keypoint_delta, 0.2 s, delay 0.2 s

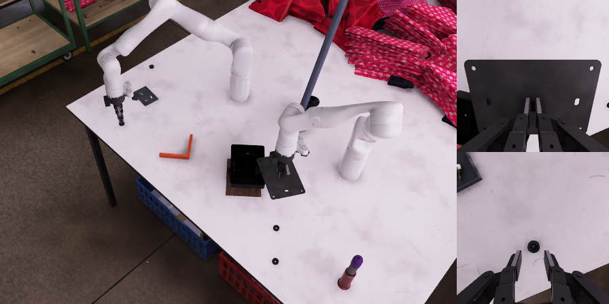R -442 1515 1419, 0 100 0, 28 0 -96, 37. L 254 1412 1042, 1 100 0, 25 0 -97, 7. Camera 1573, 3 78 63, 100 -3 0

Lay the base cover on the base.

R500500500500500500500500500 L411496548495499507504499493
